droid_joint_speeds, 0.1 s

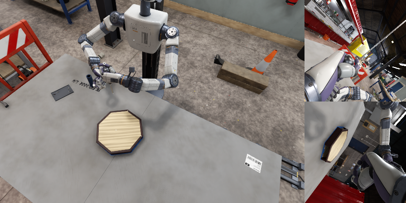R joints 37 49 -49 116 38 -21 -61, 608 -108 190, 97 11 -19, -11 99 1, 0, tips 17 39 106, 19 51 108, 7 45 63, -10 43 56, -22 42 51. L joints 59 20 -34 81 123 -55 29, 573 -32 414, -55 -83 5, -83 54 -14, 0, tips 37 -65 101, 20 -35 72, 5 -34 72, -9 -29 68, -21 -28 67. Torso joints 632. Base. Camera 1071 446 1048, -51 -17 -84, -38 92 5

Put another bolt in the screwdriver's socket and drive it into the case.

[0.00, 0.00, 0.00, 0.00, 0.00, 0.00, 0.00, 1.00, 0.000, 0.000, 0.000, 0.000, 0.000, 0.000, 0.000, 0.000, 0.000, 0.000, 0.000, 0.000, 0.000, 0.000, 0.000, 0.00, 0.00, 0.00, 0.00, 0.00, 0.00, 0.00, 1.00, 0.000, 0.000, 0.000, 0.000, 0.000, 0.000, 0.000, 0.000, 0.000, 0.000, 0.000, 0.000, 0.000, 0.000, 0.000, 0.000, 0.000, 0.001, -0.02]
